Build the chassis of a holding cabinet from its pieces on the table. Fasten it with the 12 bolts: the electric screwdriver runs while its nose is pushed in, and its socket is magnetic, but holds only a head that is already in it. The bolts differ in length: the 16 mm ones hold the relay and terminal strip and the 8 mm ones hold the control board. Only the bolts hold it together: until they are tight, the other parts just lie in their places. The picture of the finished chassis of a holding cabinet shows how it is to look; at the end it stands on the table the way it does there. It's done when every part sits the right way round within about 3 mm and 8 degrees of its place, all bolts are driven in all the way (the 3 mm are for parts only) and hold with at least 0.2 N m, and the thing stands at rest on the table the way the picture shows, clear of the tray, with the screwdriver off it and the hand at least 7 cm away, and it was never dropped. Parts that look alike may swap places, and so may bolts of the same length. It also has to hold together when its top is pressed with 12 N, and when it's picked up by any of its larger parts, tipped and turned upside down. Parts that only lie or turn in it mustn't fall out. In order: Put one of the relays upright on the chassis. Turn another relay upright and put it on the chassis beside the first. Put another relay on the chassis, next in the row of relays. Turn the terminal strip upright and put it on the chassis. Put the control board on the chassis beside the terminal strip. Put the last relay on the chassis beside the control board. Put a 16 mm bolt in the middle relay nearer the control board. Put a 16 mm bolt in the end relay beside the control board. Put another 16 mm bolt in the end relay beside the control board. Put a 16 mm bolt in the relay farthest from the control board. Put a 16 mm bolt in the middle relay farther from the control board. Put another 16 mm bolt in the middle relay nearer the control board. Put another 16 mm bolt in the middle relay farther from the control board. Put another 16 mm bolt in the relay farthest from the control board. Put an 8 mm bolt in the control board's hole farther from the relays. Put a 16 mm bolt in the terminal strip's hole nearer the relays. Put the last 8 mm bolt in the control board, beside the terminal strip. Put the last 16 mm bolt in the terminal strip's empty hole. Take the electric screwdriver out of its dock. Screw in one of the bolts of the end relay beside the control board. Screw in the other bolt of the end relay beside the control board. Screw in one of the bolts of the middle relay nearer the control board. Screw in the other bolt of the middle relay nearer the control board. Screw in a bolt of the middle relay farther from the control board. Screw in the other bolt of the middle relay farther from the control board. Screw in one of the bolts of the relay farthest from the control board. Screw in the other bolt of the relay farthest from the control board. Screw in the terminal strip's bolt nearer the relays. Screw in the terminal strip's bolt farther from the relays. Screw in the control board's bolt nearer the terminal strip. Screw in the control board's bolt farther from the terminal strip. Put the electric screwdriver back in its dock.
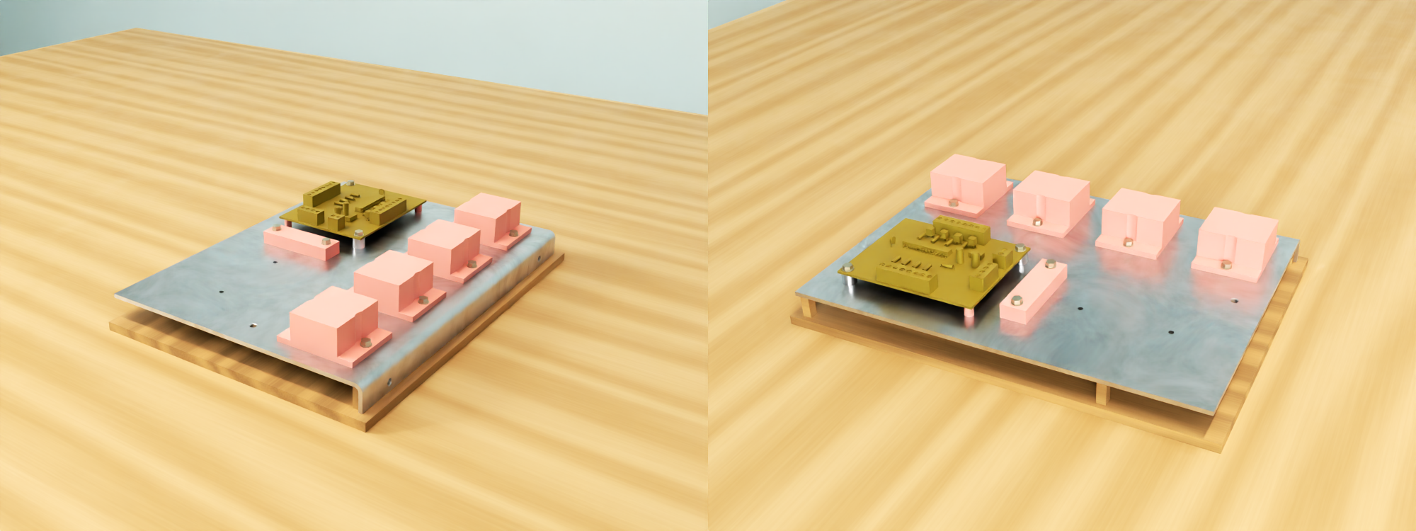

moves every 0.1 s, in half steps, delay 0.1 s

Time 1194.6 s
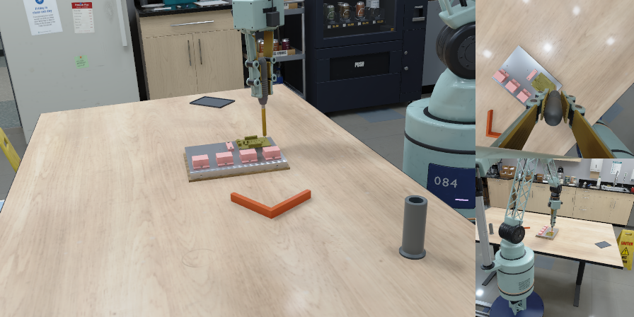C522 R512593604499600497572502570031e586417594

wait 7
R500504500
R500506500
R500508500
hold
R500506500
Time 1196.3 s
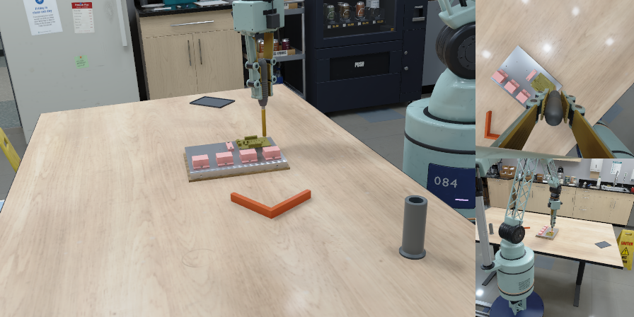C522 R512594604499600498572502570031e585418593

hold
hold
hold
hold
hold
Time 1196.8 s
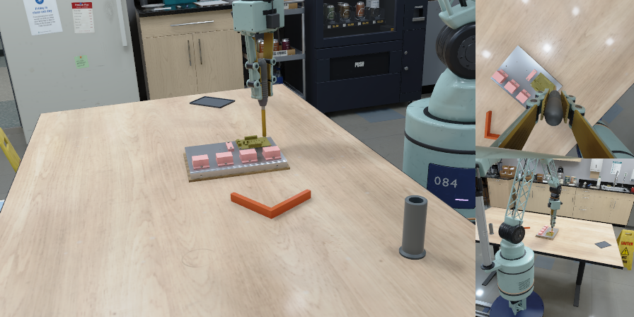C522 R512594604499600498572502570031e585418594

hold
hold
hold
R500506500
hold
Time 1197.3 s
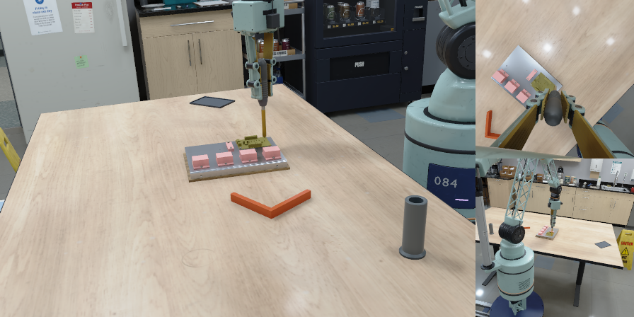C522 R512594604499600497572502570031e585418594

R500508500
hold
R500508500
hold
R500508500
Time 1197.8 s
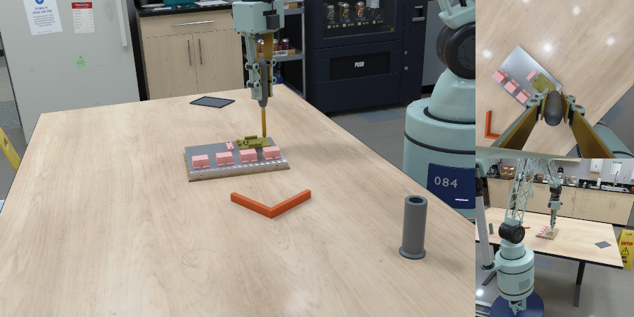C522 R512594604499600497572502570031e585418594

hold
hold
hold
hold
hold
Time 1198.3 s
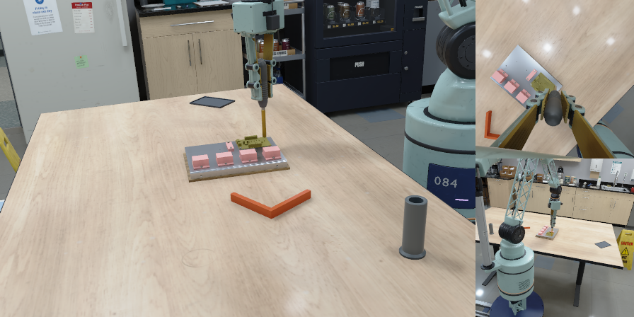C522 R512595604500600497572502570031e584418594

hold
hold
hold
hold
hold
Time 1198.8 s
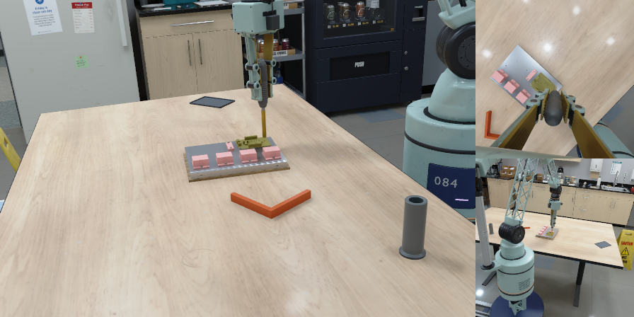C522 R512595604499600497572502570031e584418594

R500506500
R500508500
hold
R500508500
R500510500
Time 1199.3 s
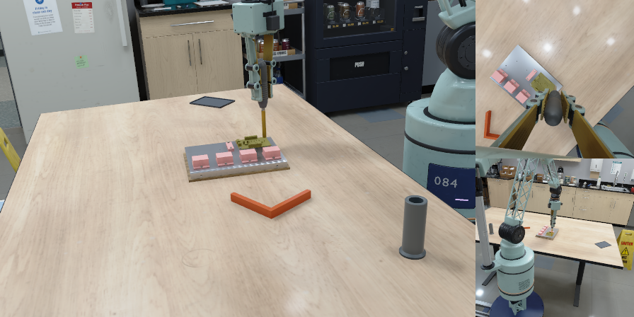C522 R512595604499600497571502570031e584418594

hold
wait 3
R501510498
hold
R500512500
hold
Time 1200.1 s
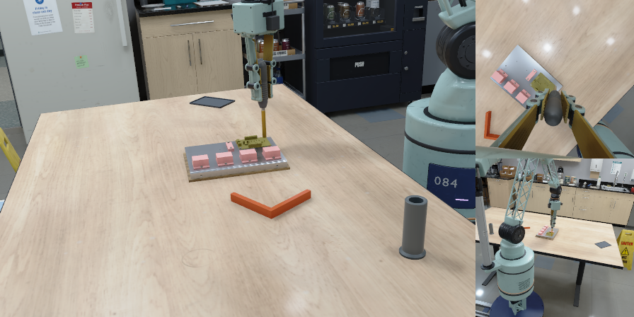C522 R512595604499600498572502570031e584418594

R500510500
hold
hold
hold
hold
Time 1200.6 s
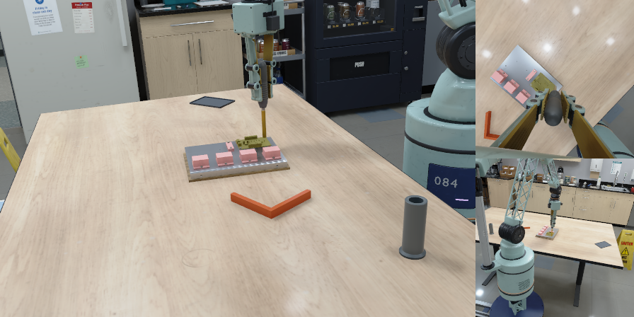C522 R512595604499600498572502570031e584418594

hold
hold
hold
hold
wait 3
R500504500500496500500
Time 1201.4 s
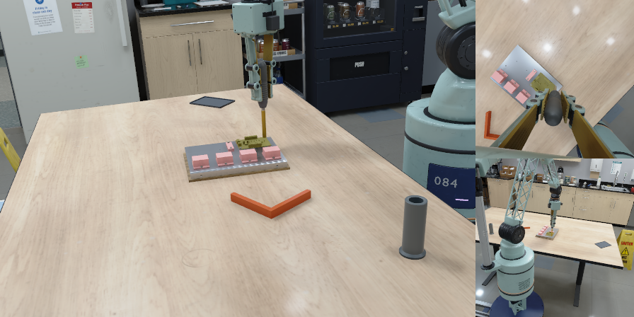C522 R512595604500600497572502570031e584418594

R500498500500494500500
R500494500
R501494498
R500490500
R500484500
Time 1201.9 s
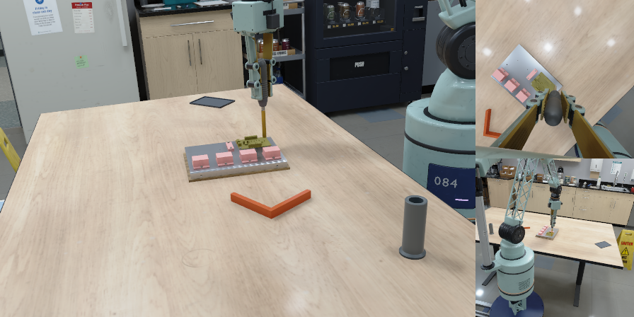C522 R512594604500600498570502572031e585418594

hold
R500494500
hold
hold
hold
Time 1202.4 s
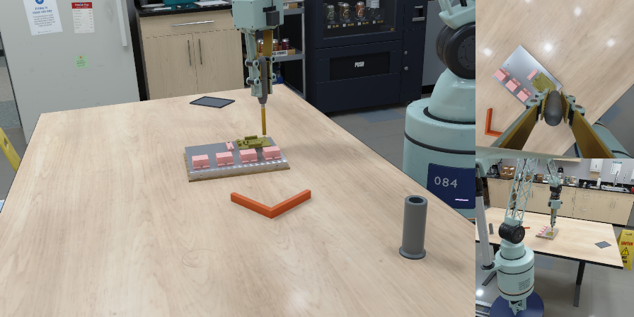C522 R512592604500600497570502572031e586417594

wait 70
R500492500
R500484500
R505472492
R509462478
R518462452
R528472426500498500500
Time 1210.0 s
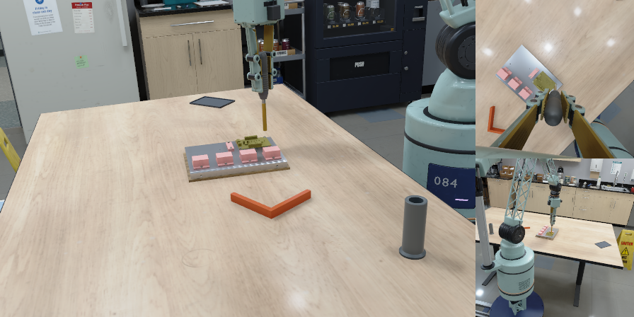C522 R513587602499600497570502571031e591415592

R534480408
R538482403498496499500
R536482402
R536484402495498497500
R535482404495498497500
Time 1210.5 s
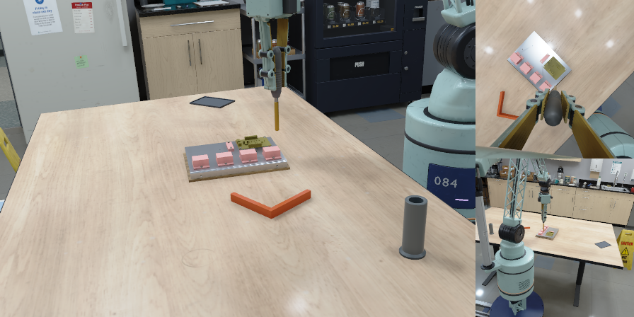C522 R521582580499600500568501573031e603412583

R536482402
R538484403
R538484403
R538484403
R538486403
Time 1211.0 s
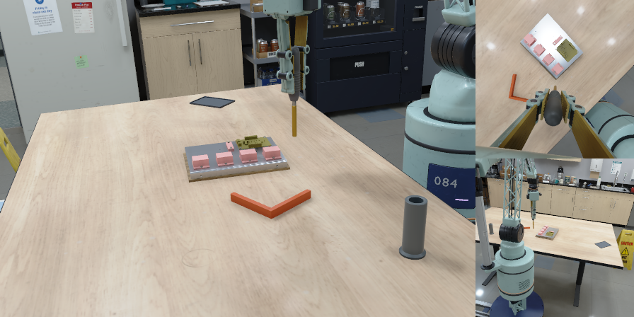C522 R530578556499600500568501574031e611410576

R538486403
R538488403495502497500
R538486403
R536488402495502497500
R536486402493502496500
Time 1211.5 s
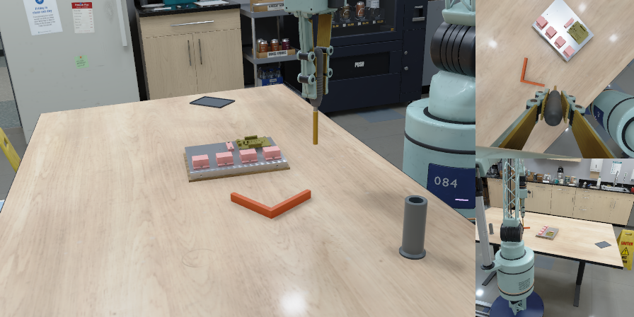C522 R540574531499600501569500573031e616409570

R539488401493504496500
R542488404
R542490404
R541488405495500497500
R543490406
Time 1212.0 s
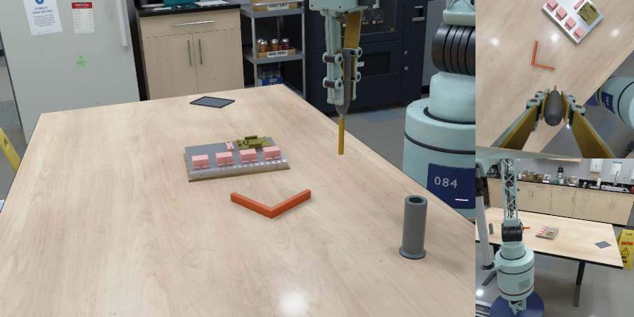C522 R550571506499600500570501571031e618410563

R544488405
R544490405
R541490405
R543492406494500498500
R544490405
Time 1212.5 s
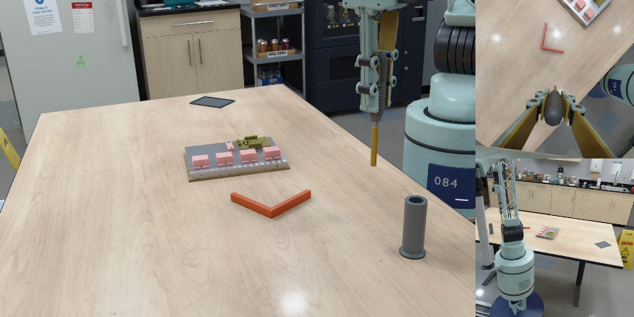C522 R562569482499600500570501571031e619411554

R546488406
R538496413
R532512430497498498500
R519522455
R508522479
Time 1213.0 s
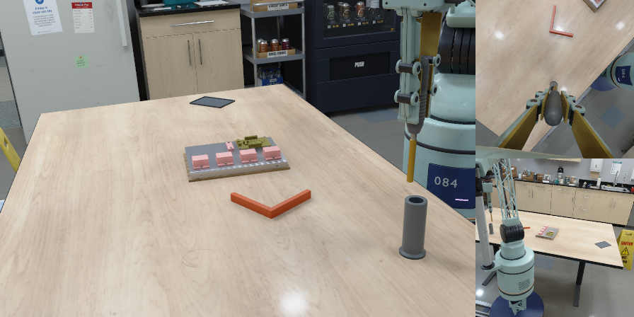C522 R573569459499600499570502572031e619414541

R500516496
hold
R498500499
hold
hold
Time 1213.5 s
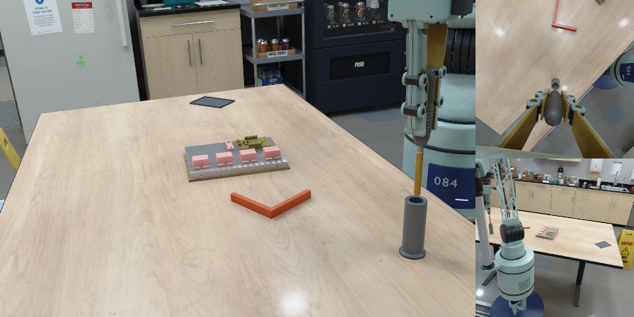C522 R573572458500600497570502572031e618415540

hold
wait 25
R500500500
R500508500
R502518501
R501534503
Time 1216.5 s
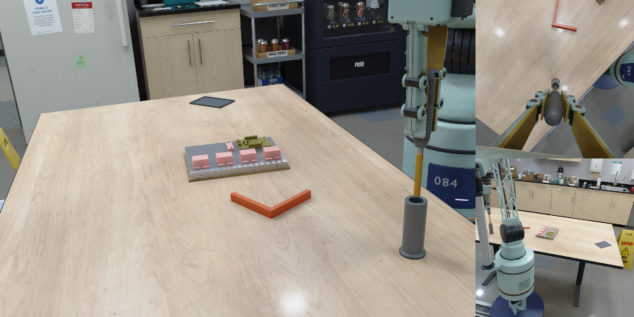C522 R573573458500600497570502572031e618415540

R499550502
R500562500
R501564498
R500562500
R500558500
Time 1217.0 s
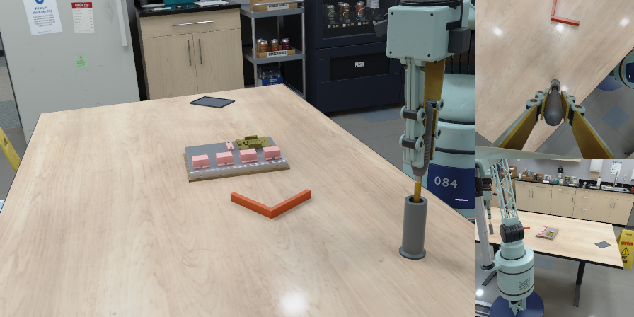C522 R573588458500600498570502572031e614418532

R501548503
R501538503
R500528500
R500524500
R502516501
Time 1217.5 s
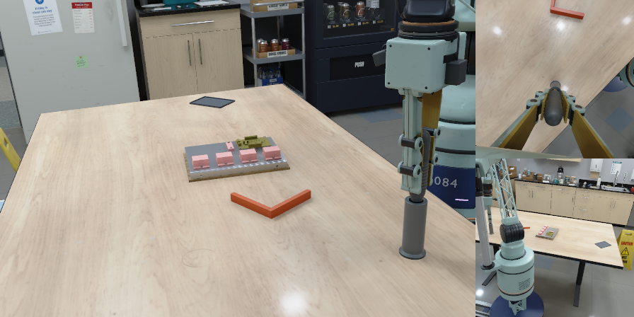C522 R573599458500600497570502572031e609422524

R502510501
R500504500
hold
hold
hold
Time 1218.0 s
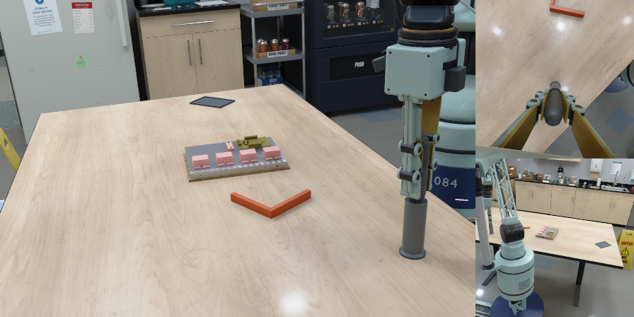C522 R573601458499600497570502572031e608423522

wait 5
R501500498500500500521
hold
hold
hold
hold
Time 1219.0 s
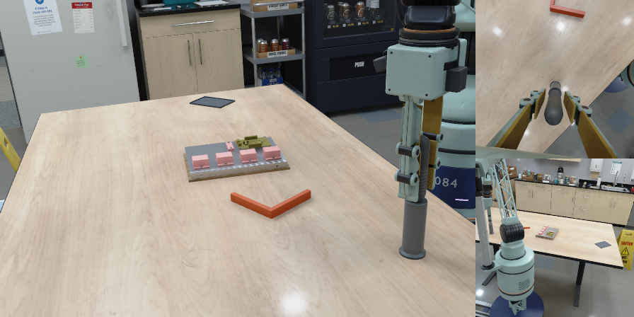C522 R573601458499600497570502572052e609423522

R499494502
R499484502
R500466500
R501450498
R503438499
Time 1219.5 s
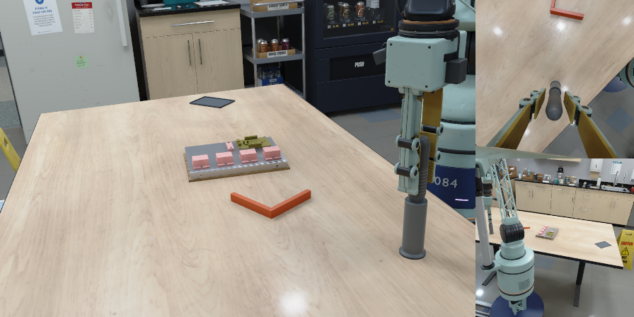C522 R573596458499600497570503572052e610422525

R500434500
R498432499
R498432499
R499432497
R500436500
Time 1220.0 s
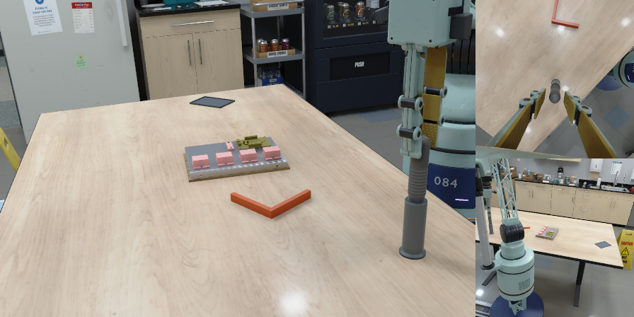C522 R573577458499600497570503572052e617416538

R500448500
R500466500
R498484499
R500494500
hold
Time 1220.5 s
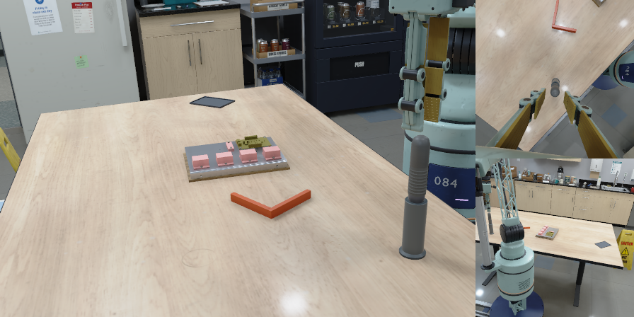C522 R573569458499600497570503572052e619414542

hold
hold
hold
hold
hold
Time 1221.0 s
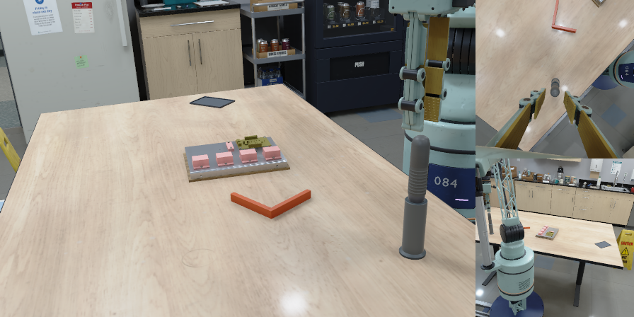C522 R573569458499600497570502572052e619414542

hold
hold
hold
hold
hold
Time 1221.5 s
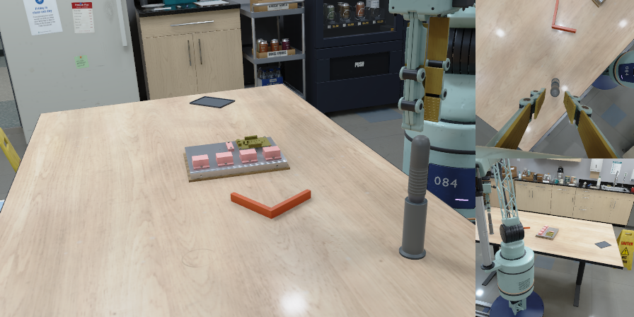C522 R573569458499600497570502572052e619414542

done
